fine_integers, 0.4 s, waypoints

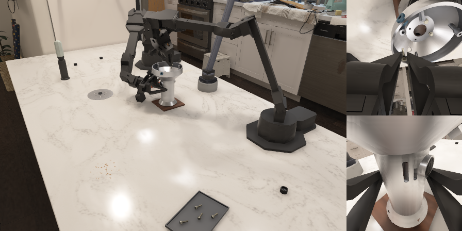R 262 35 83, -64 76 -13, 77 64 -1, 60. L 273 81 209, -46 -6 -89, -15 -98 14, 8. Camera 831 974 565, -47 -73 -49, -84 54 0
26200,3457,8342,-7490,-15714,-6376,6042,27323,8133,20928,29394,-2811,-7117,803

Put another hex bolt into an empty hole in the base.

26209,3467,8348,-7491,-15716,-6378,5629,24476,4795,17088,29242,-4449,-8322,385
